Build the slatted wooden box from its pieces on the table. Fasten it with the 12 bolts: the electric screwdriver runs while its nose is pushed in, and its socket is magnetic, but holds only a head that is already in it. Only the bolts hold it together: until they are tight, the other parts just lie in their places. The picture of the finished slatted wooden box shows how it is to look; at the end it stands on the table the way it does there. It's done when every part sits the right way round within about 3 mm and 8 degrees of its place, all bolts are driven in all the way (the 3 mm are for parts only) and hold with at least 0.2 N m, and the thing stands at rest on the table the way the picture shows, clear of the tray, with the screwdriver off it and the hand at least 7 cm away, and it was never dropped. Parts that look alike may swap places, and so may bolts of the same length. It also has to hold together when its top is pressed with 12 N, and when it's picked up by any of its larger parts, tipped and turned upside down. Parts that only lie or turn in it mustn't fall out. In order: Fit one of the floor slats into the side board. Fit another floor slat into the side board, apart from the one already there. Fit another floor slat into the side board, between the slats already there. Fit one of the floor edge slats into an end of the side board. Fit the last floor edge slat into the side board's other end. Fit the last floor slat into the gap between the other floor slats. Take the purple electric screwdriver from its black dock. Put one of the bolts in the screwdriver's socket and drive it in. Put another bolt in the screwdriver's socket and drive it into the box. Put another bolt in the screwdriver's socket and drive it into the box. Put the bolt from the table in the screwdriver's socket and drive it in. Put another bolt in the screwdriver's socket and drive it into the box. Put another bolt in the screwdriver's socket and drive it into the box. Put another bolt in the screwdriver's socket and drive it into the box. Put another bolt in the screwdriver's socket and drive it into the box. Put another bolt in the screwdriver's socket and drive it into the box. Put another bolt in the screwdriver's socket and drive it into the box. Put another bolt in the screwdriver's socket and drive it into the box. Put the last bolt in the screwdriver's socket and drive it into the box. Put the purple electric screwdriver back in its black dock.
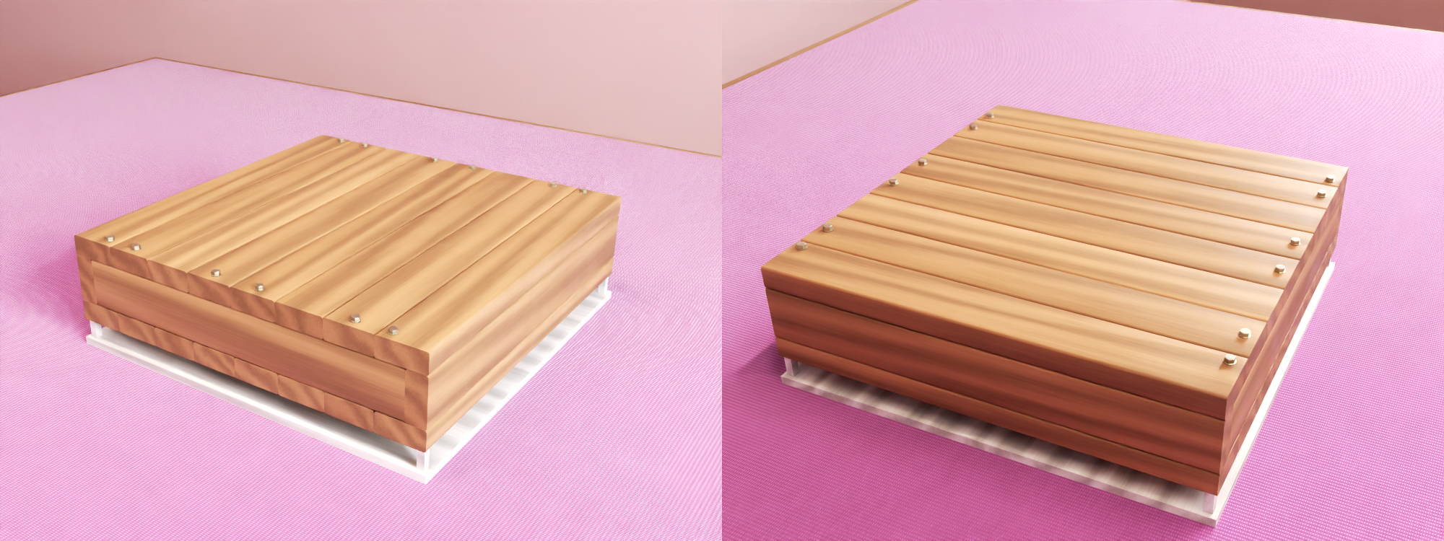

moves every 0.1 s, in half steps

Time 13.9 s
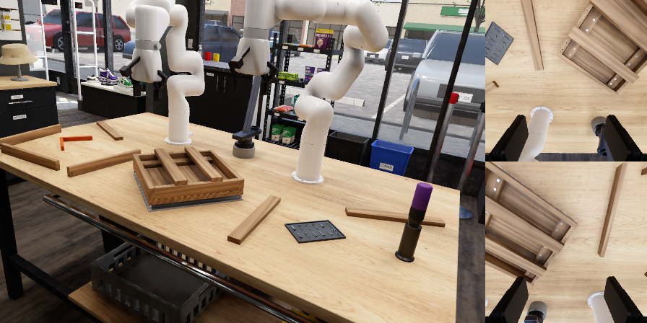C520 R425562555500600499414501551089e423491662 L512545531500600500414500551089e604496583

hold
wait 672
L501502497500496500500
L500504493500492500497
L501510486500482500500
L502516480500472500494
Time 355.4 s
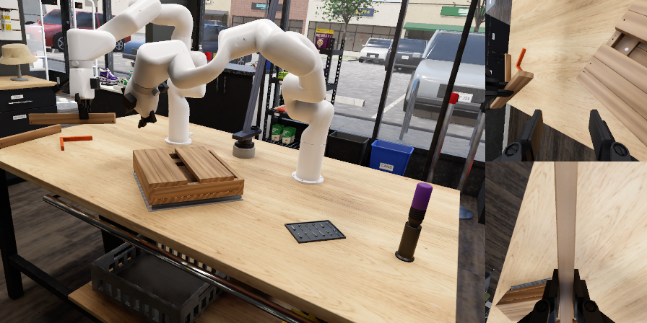C520 R370583563510598481498520598015e427491652 L420572532465573559571561466057e540512538

R591474510488478500500 L467472546517532548500
R592476509488478500500 L469474542515530547500
R594474513488478500500 L468474540514526546500
R591476515488478500500 L471478537512520542500
R596474512488478500500 L476486526510516536500
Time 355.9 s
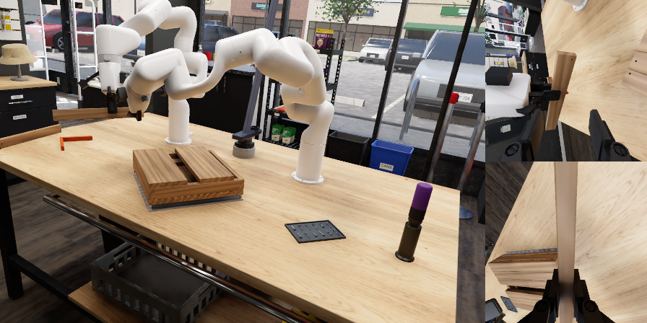C520 R394577566514595472479530593015e429492674 L413566543456550575533586462057e539517532

R597476513488476500500 L483492518507512526500
R594478513488478500500 L489494513505508516500
R591480515488480500500 L495496508503504510500
R587478515487480501500
R577478514487482501500 L500502500
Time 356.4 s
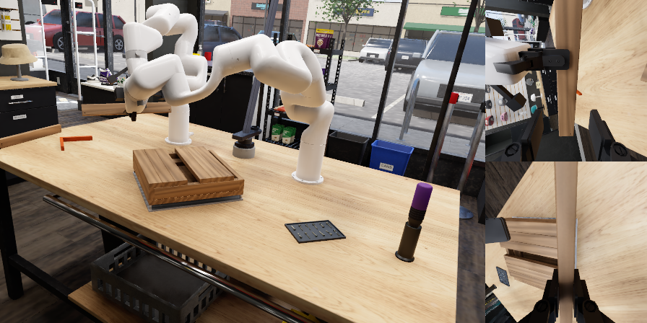C520 R416571570518592466463539585015e429498692 L411565545455542579521591463057e538520529

R562482509491486501500
R546486507494488501500
R533492504496492500500
R517496501497496499500
hold
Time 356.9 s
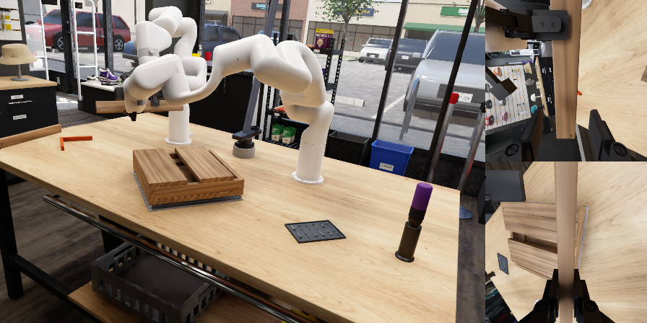C520 R427569571521590463456543579015e428502698 L411565545455542579521591463057e538520529

R500498500
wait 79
L498500501
L497504507
L492508514500500500495
L491514524
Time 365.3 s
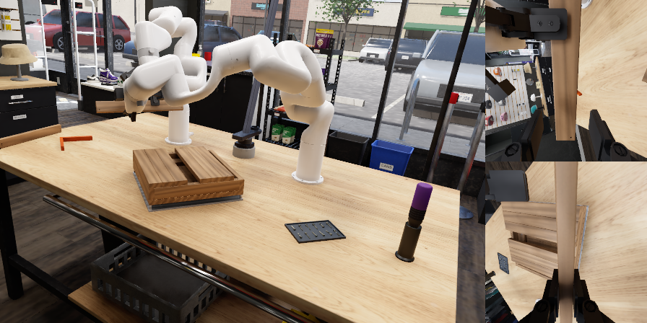C520 R427568571521590463456543579015e428502698 L410565546455542579521591463056e538521529

L489514528500500500494
L485512530
L484510528
L487510522
L491508512
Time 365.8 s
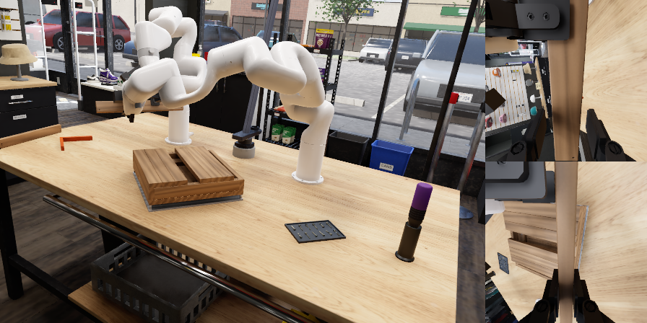C520 R427568571521590463456543579015e428502698 L407568553456542579521591463050e535521531

L495506508
L498504504
L499502503
hold
hold
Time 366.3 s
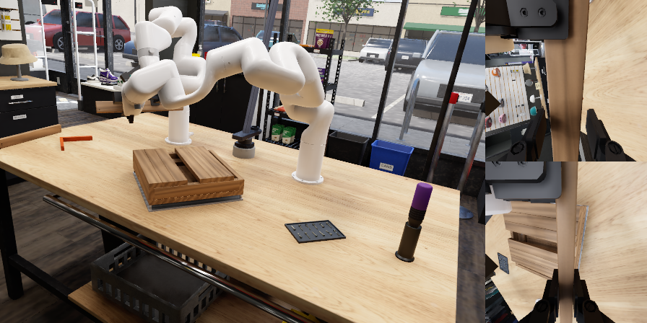C520 R427568571521590463456543579015e428502698 L406569555455542579521591463050e535522531

hold
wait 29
L500500500500500500495
hold
L501500497
hold
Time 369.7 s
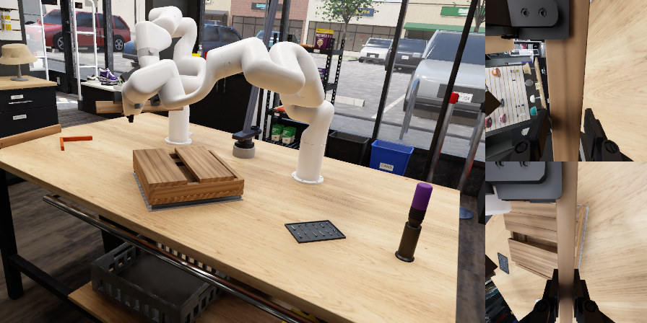C520 R427568571521590463456543579015e428502698 L406569554455542579521591463045e535522531

L501500497500500500460
L500500500500500500460
L500500500500500500460
hold
hold
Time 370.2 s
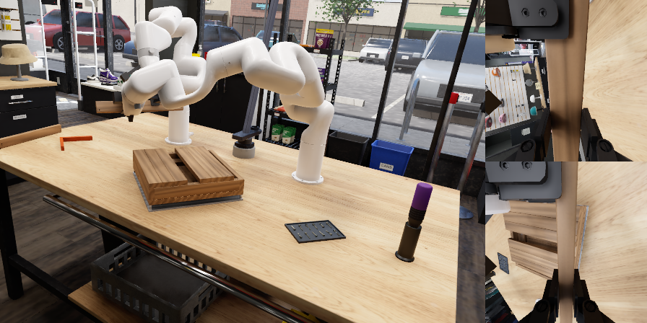C520 R427569571521590463456543579015e428502698 L406569554455542579521591463037e535522531

hold
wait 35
R500500500498500501524
hold
hold
hold
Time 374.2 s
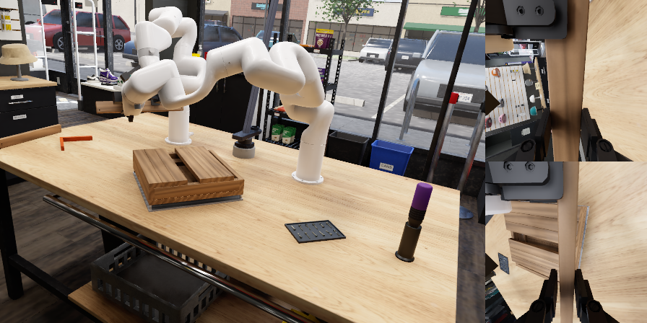C520 R427568571521590462456543578022e428502699 L406570554455543579521590463037e535522531

hold
hold
hold
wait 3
R498496501
R497488507
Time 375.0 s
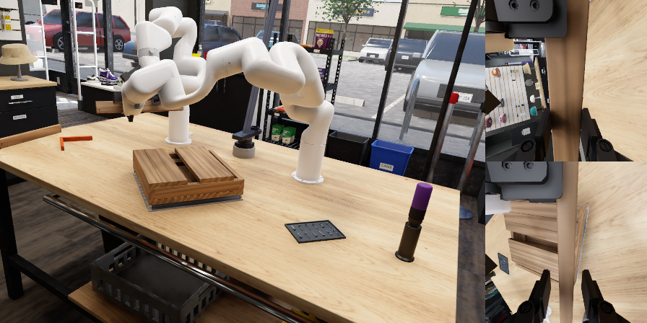C520 R427569571521590462456543578039e428502699 L406569554455542579521591463037e535522531

R493478511500500500505 L503498501498500501500
R488468514502502499500 L508494502494502501500
R479464520503506498507 L518486503489506505500
R470458523505510497500 L534480505481510507500
R459462529507516496506 L554476507473514509500
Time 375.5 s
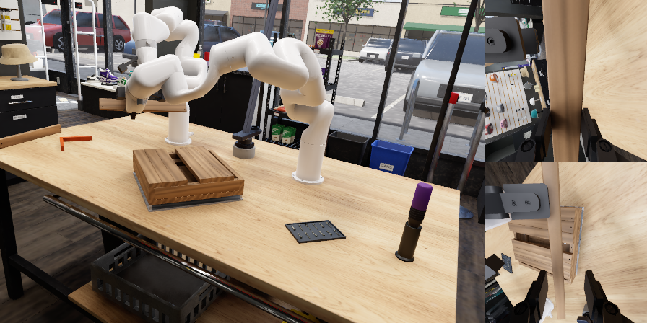C520 R423560576521591463459542581046e430505703 L410567555457548577516588455037e538517532

R447472532510524494500 L567472511466520514500
R434486538514530492506 L580476508460524515500
R423498540514534489500 L587482505456528515500
R413506539514538489500 L593488507454530514500
R409518539515542491500 L594494508456532513500
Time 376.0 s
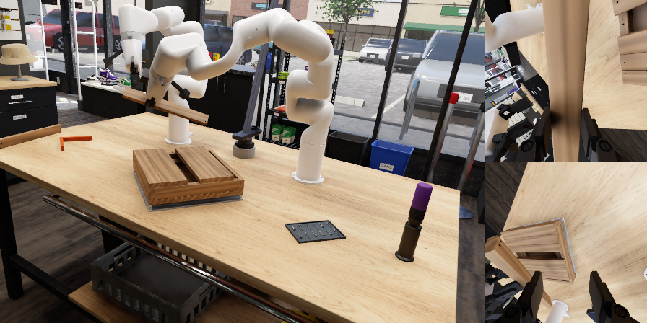C520 R405557585518593467487536592058e435505704 L431562557464568564492566425037e554500546

R407524540516542492500 L596500512457536510500
R409528539516544492500 L596504512458538507500
R413526539514542492500 L593510511461538505500
R414526543514544492500 L595518506461540505500
R414528543515544493500 L595526506462542502500
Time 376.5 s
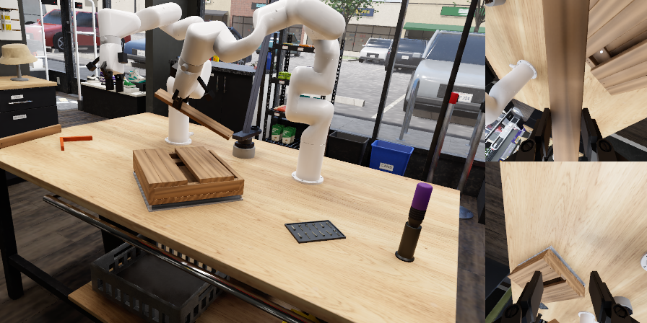C520 R381564596515595473526523594058e439500696 L455564559475586545460533414037e566491575

R413528539516542495500 L592534505462542500500
R412530537513542494500 L587542508464542499500e530516603
R410530533511544495500 L580548508464544499500
R412530532512544497500 L572554507466544495500
R413530530512544497500 L564562505467544492500
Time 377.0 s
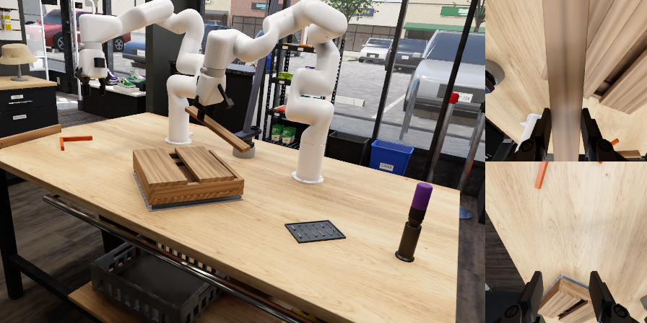C520 R359571605511597479561510579058e436494681 L477575561488597522429507430037e574495601

R409530532512546497500 L553568503469544491500
R407530531512544497500 L540572504473538491500e511512526
R406530534511544498500 L528572504479532492500
R412528532511544498500 L517564501485522495500
R415530533511544498500 L512554500491514496500
